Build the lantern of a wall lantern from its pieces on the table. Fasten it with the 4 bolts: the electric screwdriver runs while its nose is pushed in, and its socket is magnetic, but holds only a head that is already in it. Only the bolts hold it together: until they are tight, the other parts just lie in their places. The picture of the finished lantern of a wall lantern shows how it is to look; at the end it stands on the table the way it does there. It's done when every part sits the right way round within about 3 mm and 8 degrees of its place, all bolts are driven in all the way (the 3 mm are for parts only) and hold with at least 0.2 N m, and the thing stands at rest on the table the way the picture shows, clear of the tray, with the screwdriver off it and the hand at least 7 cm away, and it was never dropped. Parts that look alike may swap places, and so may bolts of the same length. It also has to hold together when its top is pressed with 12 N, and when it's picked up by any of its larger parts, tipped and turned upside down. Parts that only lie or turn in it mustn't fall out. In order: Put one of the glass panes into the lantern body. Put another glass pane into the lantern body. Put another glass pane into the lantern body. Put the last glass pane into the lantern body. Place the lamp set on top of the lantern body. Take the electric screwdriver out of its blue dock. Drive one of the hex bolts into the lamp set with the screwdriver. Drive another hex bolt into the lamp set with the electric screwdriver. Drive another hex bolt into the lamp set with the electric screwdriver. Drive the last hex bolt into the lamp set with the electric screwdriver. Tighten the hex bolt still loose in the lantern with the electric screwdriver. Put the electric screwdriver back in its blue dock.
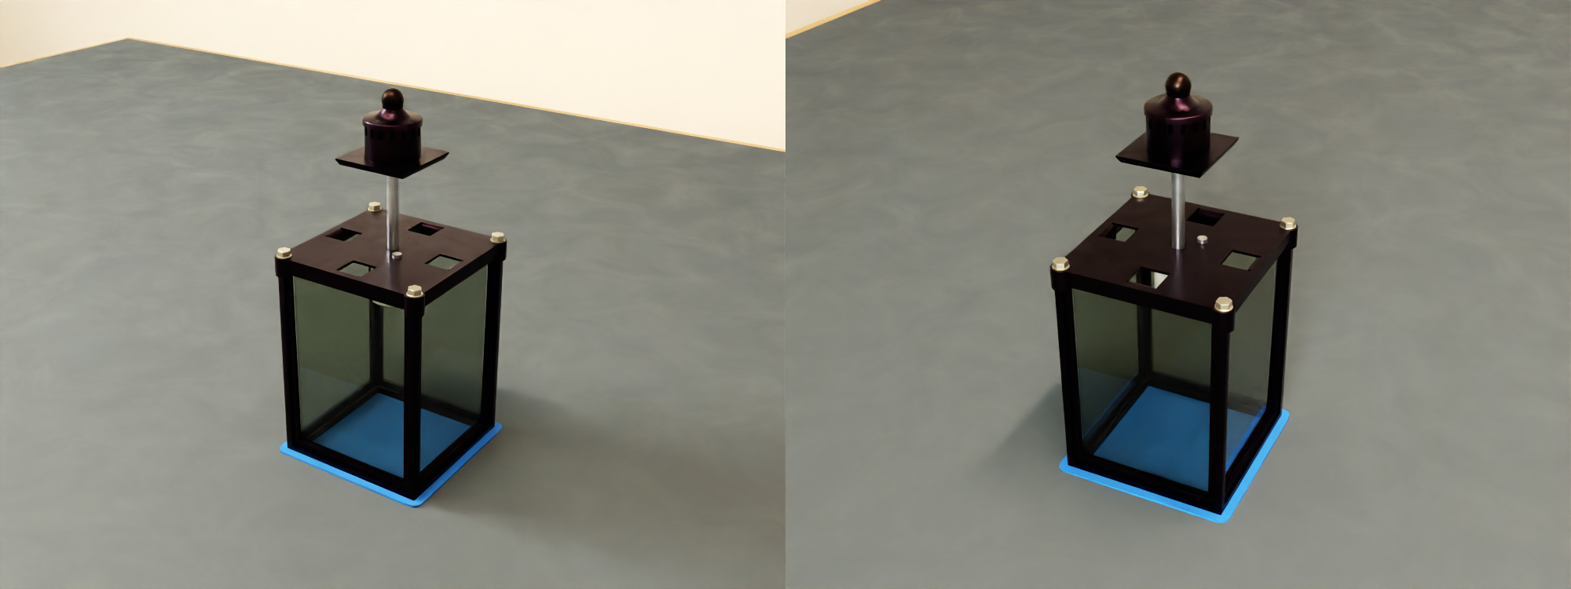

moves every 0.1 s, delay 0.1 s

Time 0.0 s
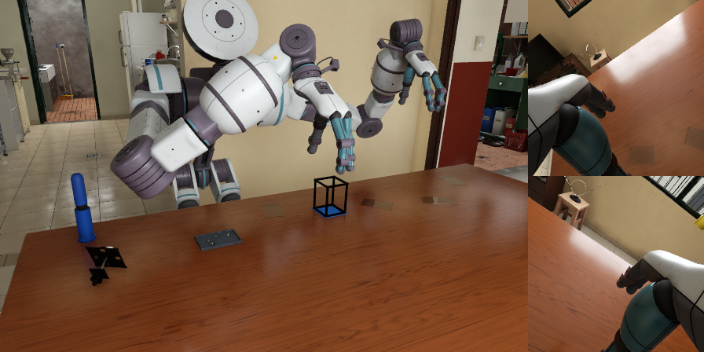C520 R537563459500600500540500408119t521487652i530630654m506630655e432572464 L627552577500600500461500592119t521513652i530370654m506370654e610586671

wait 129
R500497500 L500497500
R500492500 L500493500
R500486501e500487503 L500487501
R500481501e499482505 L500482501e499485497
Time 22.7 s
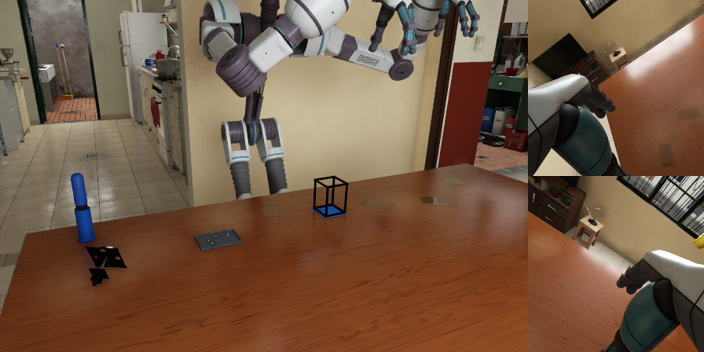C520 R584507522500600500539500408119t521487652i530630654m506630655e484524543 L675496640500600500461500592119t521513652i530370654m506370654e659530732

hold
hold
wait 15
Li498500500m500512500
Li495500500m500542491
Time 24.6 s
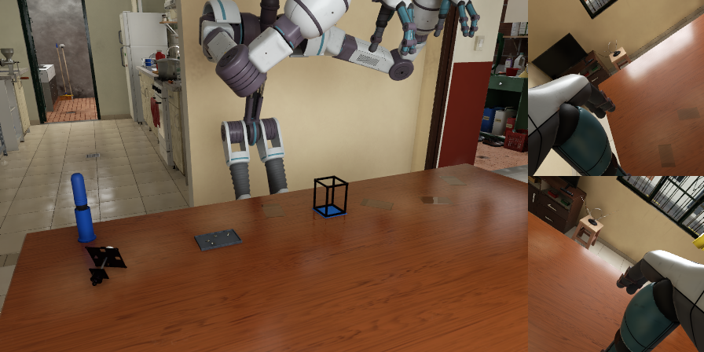C520 R584507522500600500539500408119t521487652i530630654m506630655e484524543 L675496640500600500461500592119t521513652i530370654m506370654e659530732

Li493500499m501567464
Li494500499m503560445
Lm501532454
Lm501509473
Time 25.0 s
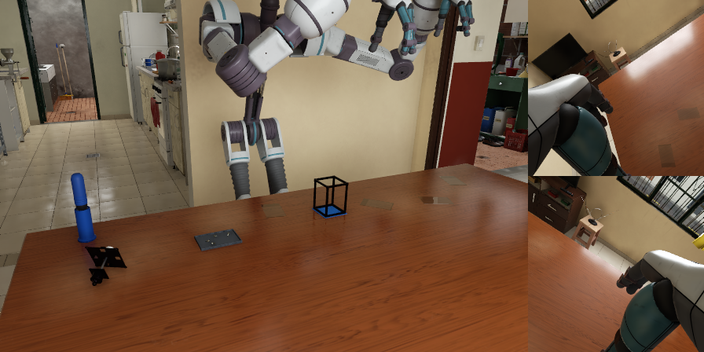C520 R584507522500600500539500408119t521487652i530630654m506630655e484524543 L675496640500600500461500592090t521514652i524371653m507436621e659530732

Lm501502489
hold
hold
hold
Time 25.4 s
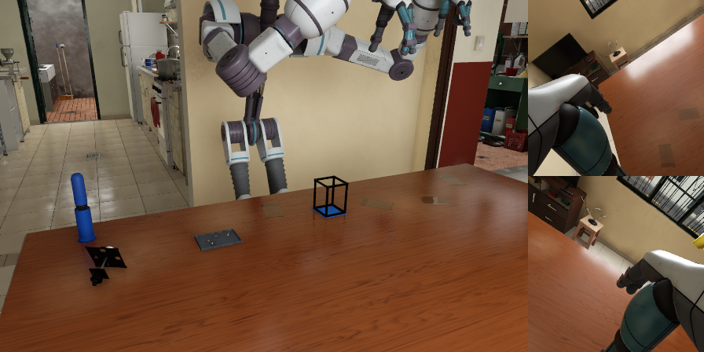C520 R584507522500600500539500408119t521487652i530630654m506630655e484524543 L675496640500600500461500592085t521514652i522371653m508445594e659530732

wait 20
R496502499 L501504499501502500500t500497501i499510502
R486506496e479498494 L502514495502506500500t500494501i500513502e498499508
R475511492500499500500e459493489 L504526491504511500500t500491501i500515501e496500512
R464514489e442486486 L504535487505516500500t500490500i500512500
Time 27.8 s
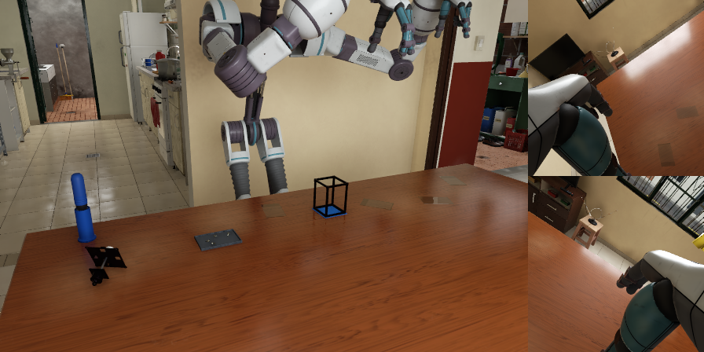C520 R583507522500600500539500408119t521487652i530630654m506630655e481524542 L675497640500600501463499593081t522513652i521376654m509446593e658531733

R458516489500499499500e431481488 L504541484506519500500t500490500i500511500
R453519489e424478491 L505548482506520500500t500490500i500510500
R450519491e424481496 L505550482506520499500t500489500i500511500
R449522492 L505552483505520499500t500488500i500511500
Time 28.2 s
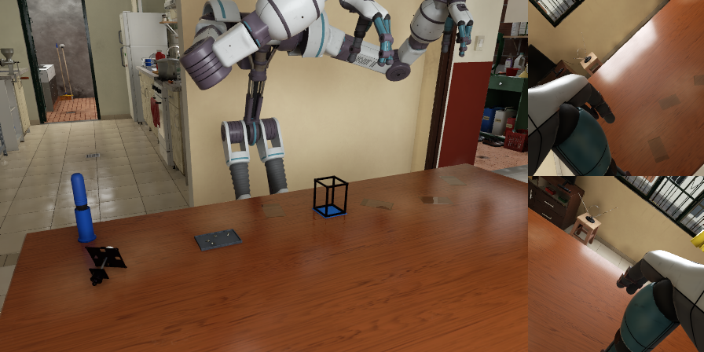C520 R567514517500600499541499409119t521487652i530630654m506630655e456517537 L677514634501600509488491599058t522499653i522394654m509446593e657532736

R449522492e441509508 L504550483504520499500t500488500i500511500
R450522492 L503549483503519499500t500489500i501511500
R449522492501501499500 L503550483502519498500t500489500i501511500
R449523493 L503551484502519498500t500490500i501511500
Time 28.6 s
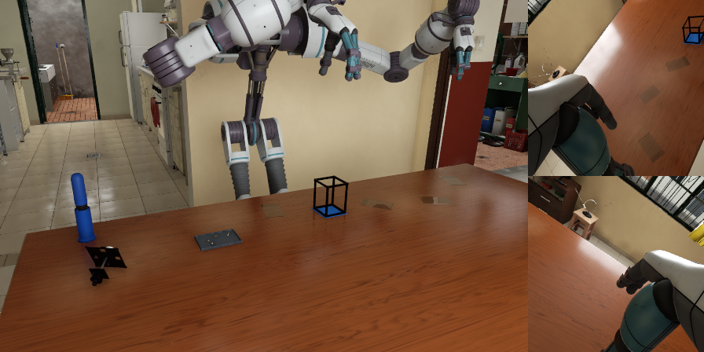C520 R546523514500600499541499409119t521487652i530630654m506630655e431518539 L680534627506599515515484598037t522484653i522408654m509446593e656534735

R449522493501502500500e447508518 L504551484501519499500t500490500i501510500
R450521492 L504550483500519499500t500490500i500504500
R450521491501502501500 L504552483499519499500t500490500i500504500
R450521491500503500500 L504553483499520500500t500490500
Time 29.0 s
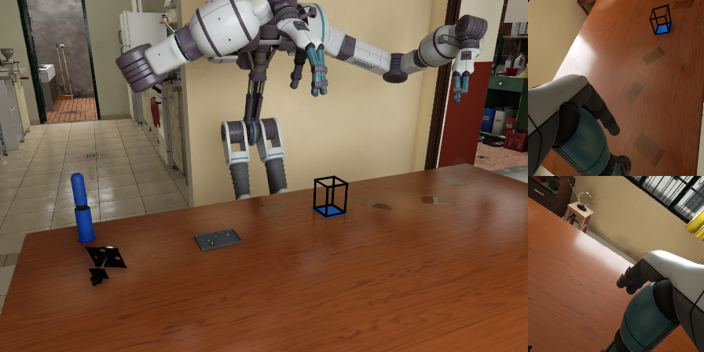C520 R526532511501600500539499408119t521487652i530630654m506630655e409523546 L681555620512598515540482590019t521472653i523419655m509446593e657535733

R450522492500503500500 L504553484499520500500t500498499i501506499m500500499
R450523493500503500500 L504552484498520501500t501490497i502514496m500500497
R449522494501503500500 L504551484497520502500t501484495i503520494m500501496
R450521495501503500500 L504550483497521502500t501485496i502515495m500500496
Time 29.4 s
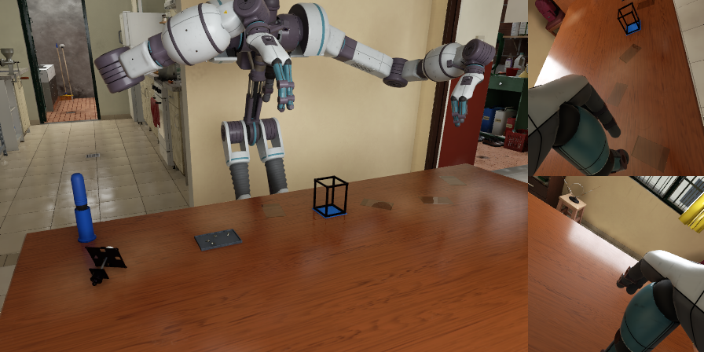C520 R506540507501600500535499406119t521487652i530630654m506630655e389524557 L683576614515598509564483575008t522464652i524426653m509446592e656541727

R449521494500503501500 L503550483497522503500t501492498i501505498m500500496
R449521494500504501500 L503551483497522504500t499509504i497484505m500499503
R447521494500504500500 L504552483498523504500m500500503
R448520496500504500500 L504550483498523504500t499508503
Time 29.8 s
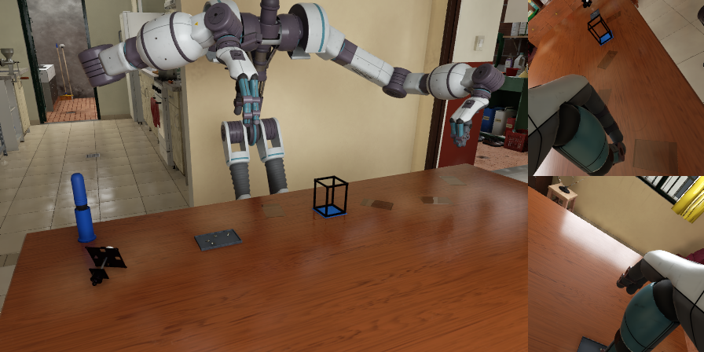C520 R485549504500600500531500405119t521487652i530630654m506630655e372521570 L684597607511599501584490554000t522454650i525434651m509446588e654551715

R451519497500504500500 L503546484498522505500m500500502
R459517498501504500500 L502540486499520505500i500499500
R468513497501503500500 L502532489500516504500
R478509498500502500500 L503522492500511502500
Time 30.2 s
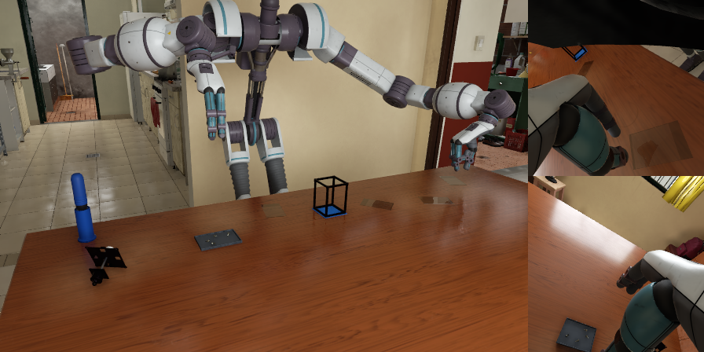C520 R466556503500600500526500403119t521487652i530630654m506630655e358514583 L685616600503600495597499526008t521462653i523422655m509446592e652559697

R487505499 L502513496500507501500m500500501
R494502501500501500500 L501505498
hold
hold
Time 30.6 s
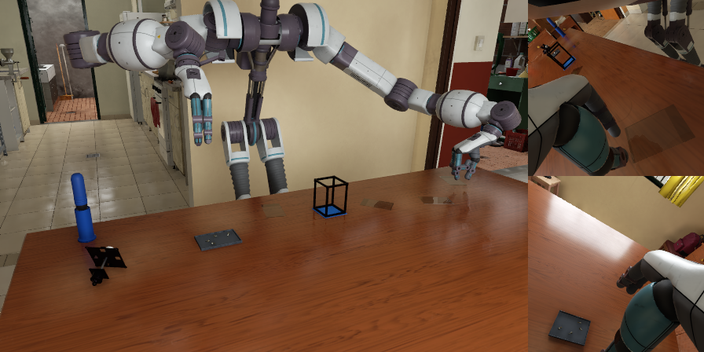C520 R460559502500600500524500403119t521487652i530630654m506630655e354510588 L686622598499600494599502514008t521462653i523422655m509446593e651560689

hold
hold
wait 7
L499502499
L498503497500501500500
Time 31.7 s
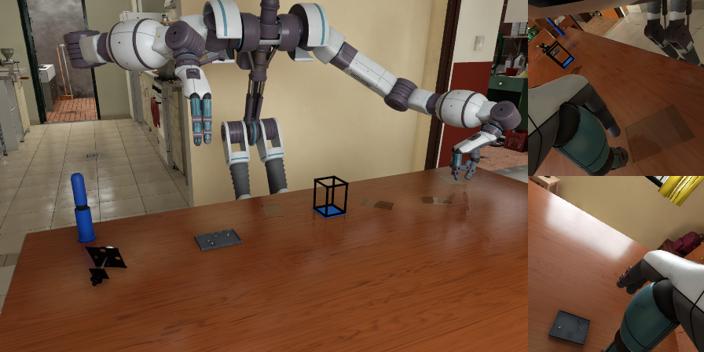C520 R460559502500600500523500403119t521487652i530630654m506630655e354510587 L686622598499600495599501514008t521462653i523422655m509446593e651560689

L497504496500502500500
L498504496
L497505497500501500500
L497504497500501500500
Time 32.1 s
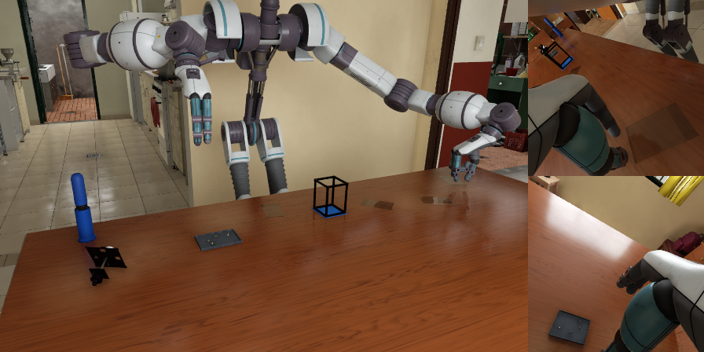C520 R460559502500600500523500403119t521487652i530630654m506630655e354510587 L685623596499600495599501513008t521462653i523422655m509446593e650561687

L497504498500502500500
L498505498
L498506498
L499506499
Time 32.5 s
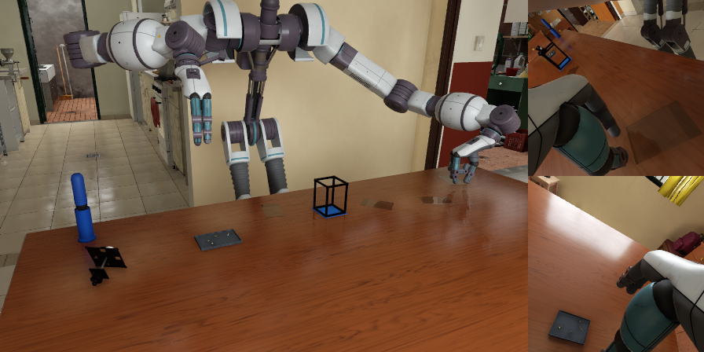C520 R460559502500600500523500403119t521487652i530630654m506630655e354510587 L684625595499600495599501511008t521462653i523422655m509446593e649561686

L499506500
L500506501
L500506500
L500500500
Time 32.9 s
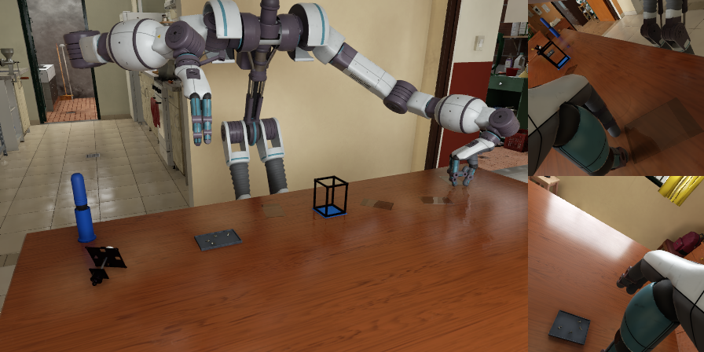C520 R460559502500600500523500403119t521487652i530630654m506630655e354510587 L684627595499600495599501511008t521462653i523422655m509446593e649562685

L500500500
hold
hold
hold
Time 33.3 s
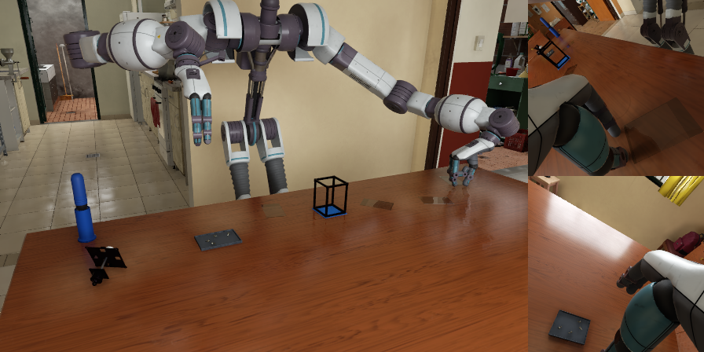C520 R460559502500600500523500403119t521487652i530630654m506630655e354510587 L684627595499600495599501511008t521462653i523422655m509446593e649562685

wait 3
L501501500t500501500
L501502501500501499500
L501503502500500499500
L501504505
L502504510500496500500
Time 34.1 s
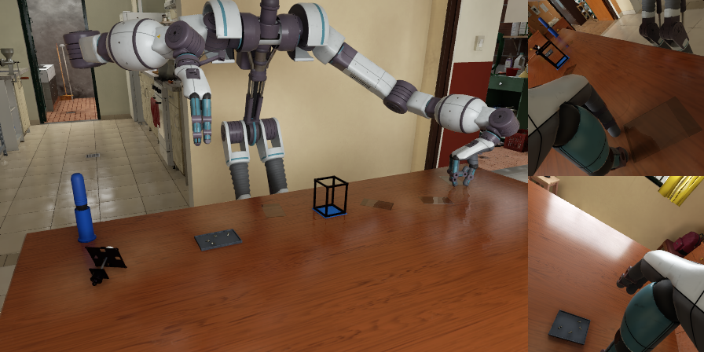C520 R460559502500600500523500403119t521487652i530630654m506630655e354510588 L684627595500600494599501510008t521462653i523421655m509446593e649562686

L503504515500493500500
L504504520500490500500
L504504525501488500500i500501500
L503504527501489500500
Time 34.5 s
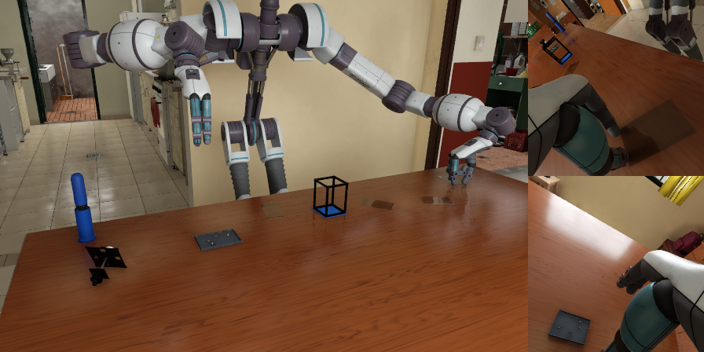C520 R459559502500600500523500403119t521487652i530630654m506630655e354510588 L685627600500600494598501519009t521463653i523421655m509446593e649563692

L500504528500491500500i500502500
L498504528500495499500
L496504528
L495505528
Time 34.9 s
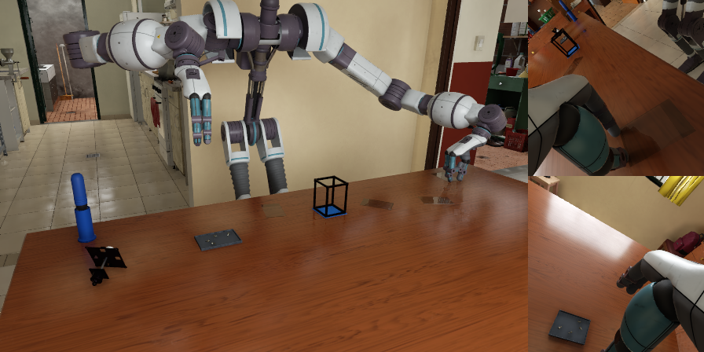C520 R460559502500600500523500403119t521487652i530630654m506630655e354510588 L685627610501600494595501531009t521463653i523421655m509446593e649562707

L493505528
L494506526i500501500
L494506523
L496505518
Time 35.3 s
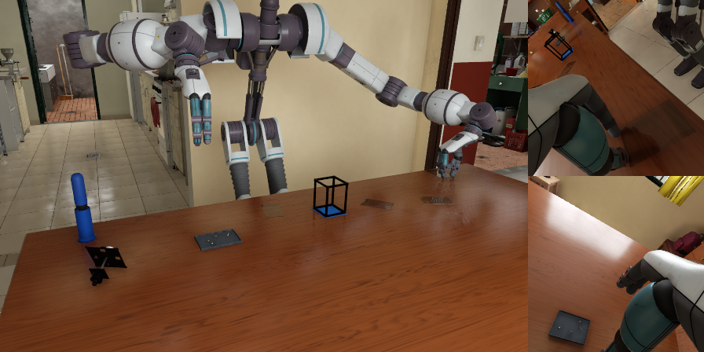C520 R460559502500600500523500403119t521487652i530630654m506630655e354510588 L682627620501600494595501532008t521463653i523423655m509446593e648560718

L497505514
L498505509i500499500
hold
hold
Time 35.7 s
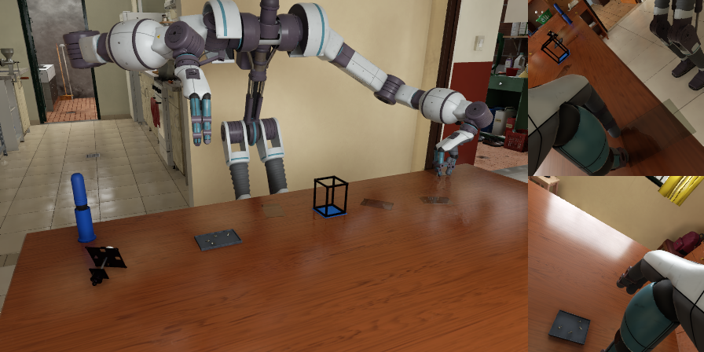C520 R460559502500600500523500403119t521487652i530630654m506630655e354510588 L681627625501600494595501532008t521463653i523423655m509446593e648559724

L500505502501500500500
Li500499500
Lt501500500
Li500499500
Lt501500500i500499500
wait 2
Lt501499500i500498500
Li500499500m500500498
Lm500500497
Li500501500
L499504501m500500498
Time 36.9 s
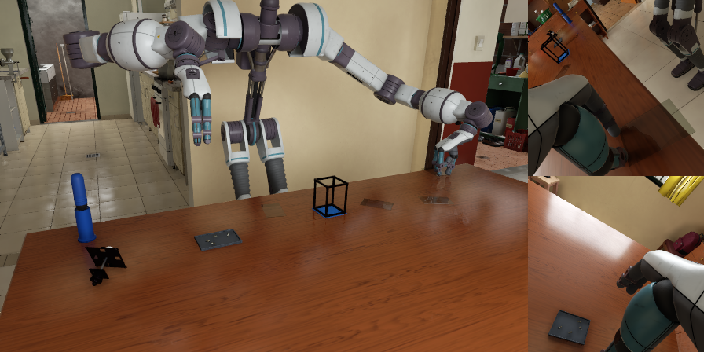C520 R460559502500600500523500403119t521487652i530630654m506630655e354510587 L681627625501600494595501532008t521462653i523421654m509446592e648559724

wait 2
Lm500500499
hold
L500504502500499500500
L501504503
L502504504500498500500t501499500
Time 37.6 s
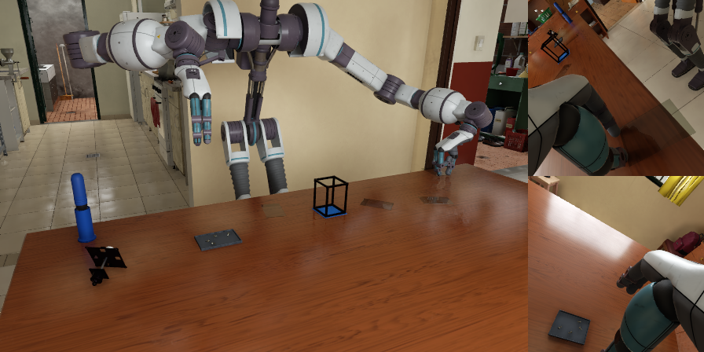C520 R460559502500600500523500403119t521487652i530630654m506630655e354510587 L681627625501600494595500532008t521462653i523422654m509446589e648559724

L501504505
L500504508501498500500i500501500
L499504509
L499504509
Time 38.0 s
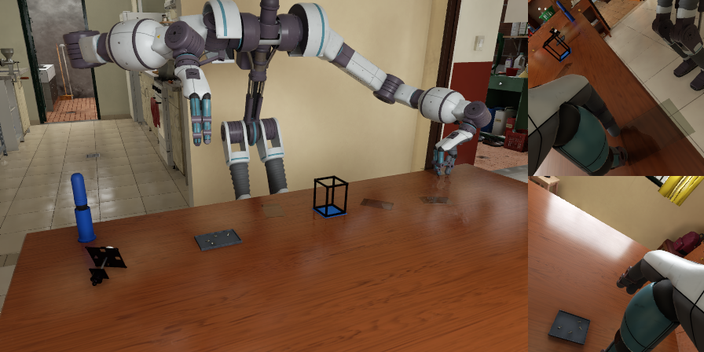C520 R460559502500600500523500403119t521487652i530630654m506630655e354510588 L681627627501600494594501535007t521461653i523421654m509446589e648558726

L499503507
L499501504
L500497502500500500500
L500492500499499501500
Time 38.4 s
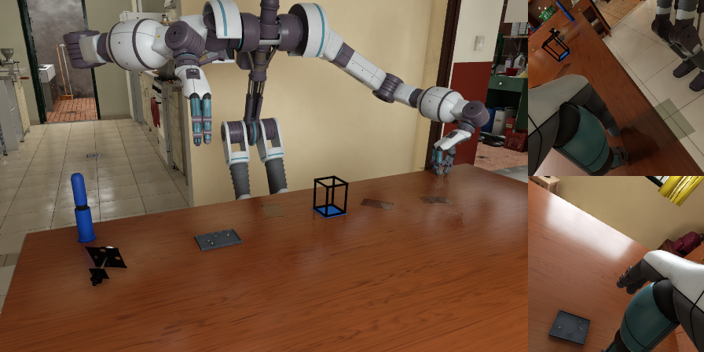C520 R460559502500600500523500403119t521487652i530630654m506630655e354510587 L681627629501600495594501535007t521461653i523422654m509446589e647557728

L500488499499497501500e503492505
L500491498t500501500m500500503e507486505
Le509482504
L500500500e509481503
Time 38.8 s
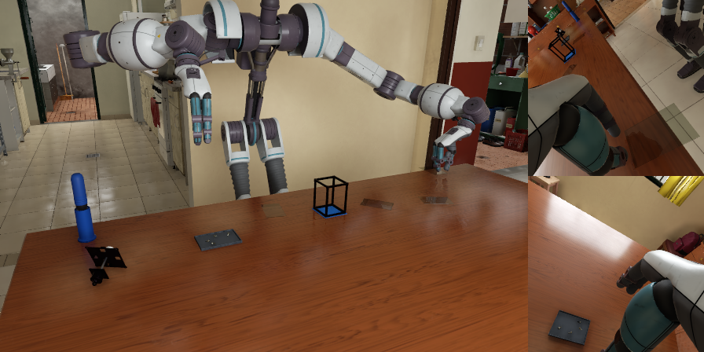C520 R460559502500600500523500403119t521487652i530630654m506630655e354510587 L681624629501600494593502538007t521461653i523422654m509446589e649554730

L500498501499498500500t500504500i500497500m500500502e508482505
L501491502497493501500t500506500i499495500
L500486504495487503500
L500482505492482504500
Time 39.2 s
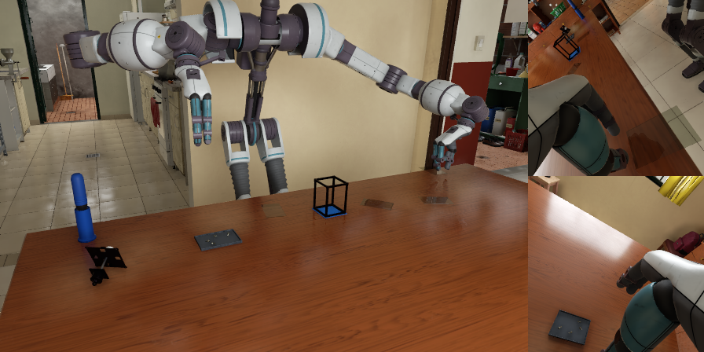C520 R460559502500600501523500403119t521487652i530630654m506630655e354510587 L681622629501600492590503543013t521466653i523418654m509446593e652548732

L499484506491479504500
L499486506490477503500e480502540
L499487506489476503500
L498487508489475502500
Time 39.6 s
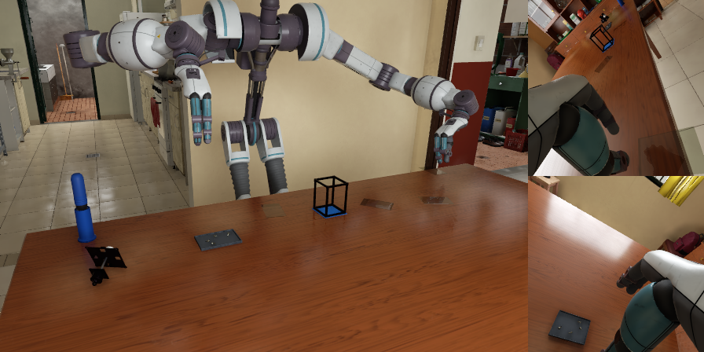C520 R460559502500600500523500403119t521487652i530630654m506630655e354510588 L681615630500598480573513567016t521467653i523417654m509446593e646546746

L498488509488474501500
L498489509487473500500
L497491509487473500500e451527537
L496493508487473498500
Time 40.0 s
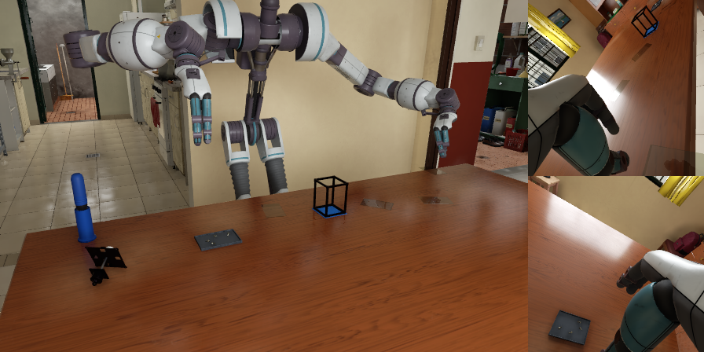C520 R460559502500600500523500403119t521487652i530630654m506630655e354510588 L680610633509594466545527585016t521467653i523417654m509446593e631554762

L496494508487473497500
L496495509487473496500
L496496509487474495500
L494498510486474494500
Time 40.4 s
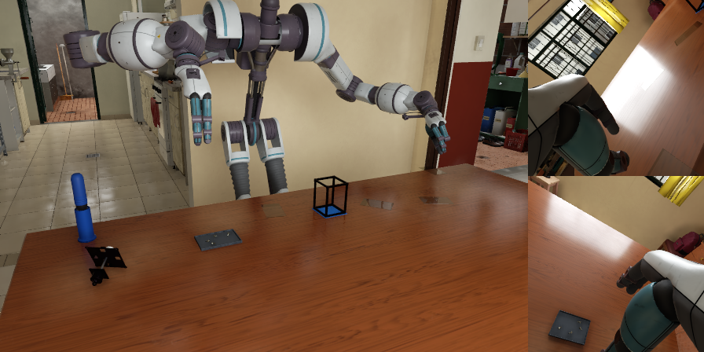C520 R460559502500600500523500403119t521487652i530630654m506630655e354510588 L680607636524588458517539591016t521467653i523417654m509446593e611563774

L493500511485474493500e433537508
L491502512485475492500e425543499
L491504513485477491500e419547488
L490506516483480490500
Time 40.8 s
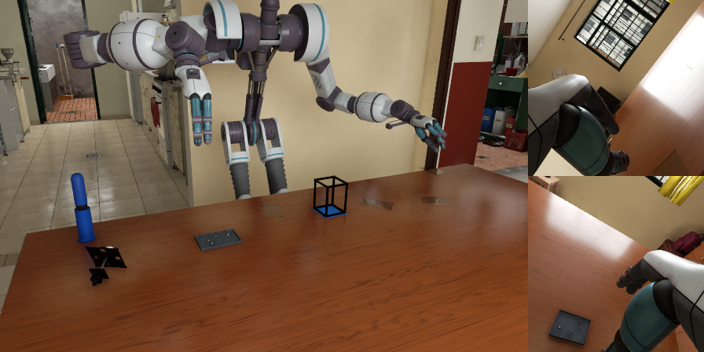C520 R460559502500600500523500403119t521487652i530630654m506630655e354510587 L679606641549574455487558581016t521467653i523417654m509446593e586576778

L490512519481482490500
L491515522480487491500e479488517
L493517523480494492500e513468530
L494518524481499492500
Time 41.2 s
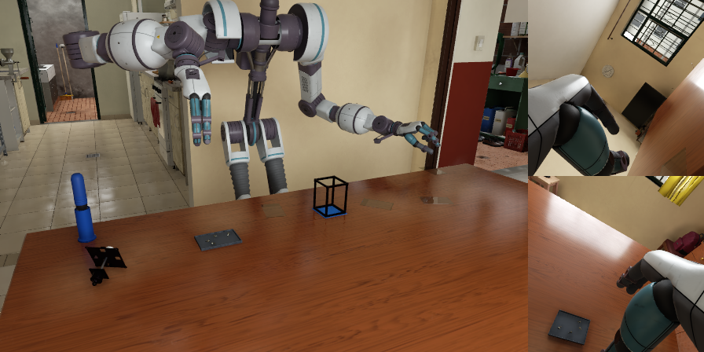C520 R459559502500600500523500403119t521487652i530630654m506630655e354510587 L676608649568555451480578559016t521467653i523417654m509446593e563583777

L493523524479506493500e537470518
L493525523478511494500
L494529520478517496500
L497531516479520497500
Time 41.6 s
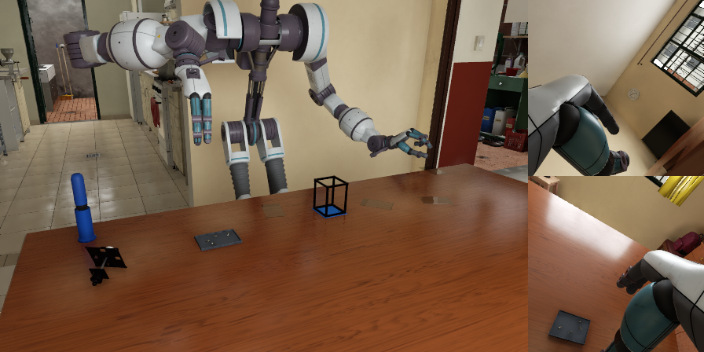C520 R460559502500600500523500403119t521487652i530630654m506630655e354510587 L673614658568535435490592539016t521467653i523417654m509446593e577570787

L500533511481522499500
L502533506483522500500
L502529501486520501500
L502524499489517501500
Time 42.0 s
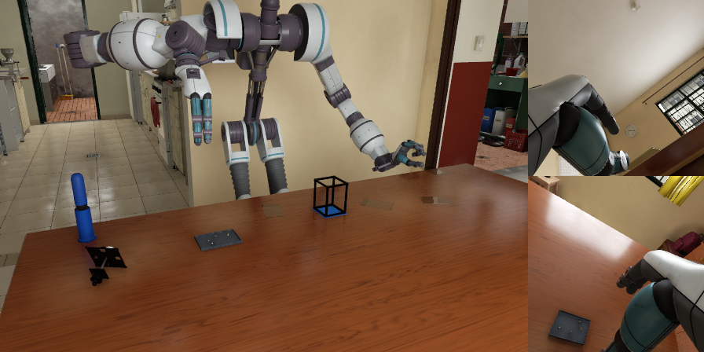C520 R460559502500600500523500403119t521487652i530630654m506630655e354510587 L672626663543509410500599511016t521467653i523417654m509446593e596571777

L501517497492512501500
L501511497495508501500
L500506497
hold
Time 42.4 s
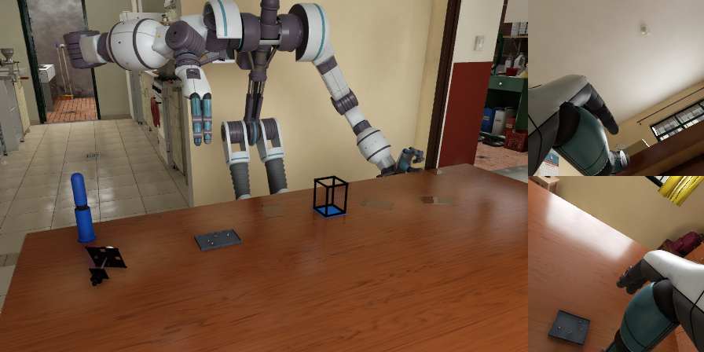C520 R460559502500600500523500403119t521487652i530630654m506630655e354510587 L671632662530500405500600500016t521467653i523417654m509446593e603578765

hold
hold
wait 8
L501500498
L501501496
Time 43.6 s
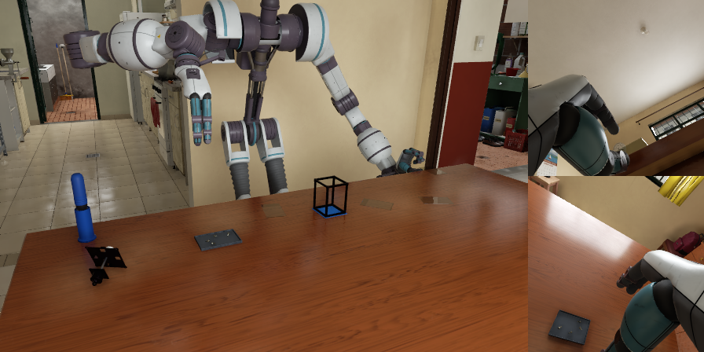C520 R460559502500600500523500403119t521487652i530630654m506630655e354510587 L671632662529500404500600500016t521467653i523417654m509446593e604579764

L502501492
L503501490
L504499488
L504500489
